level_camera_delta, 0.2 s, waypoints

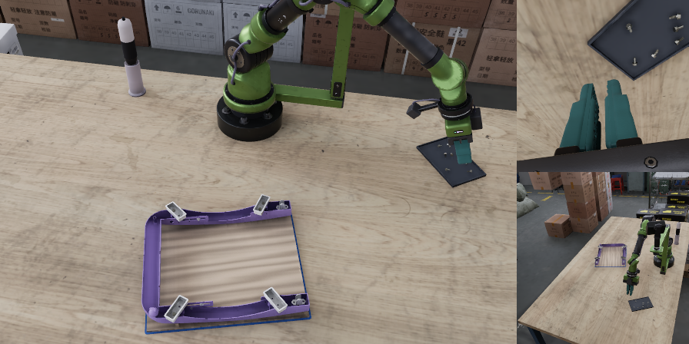R 457 868 909, 35 93 -9, 20 2 98, 12. Camera 961, 0 71 70, 100 0 0

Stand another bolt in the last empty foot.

R536528523502498501500
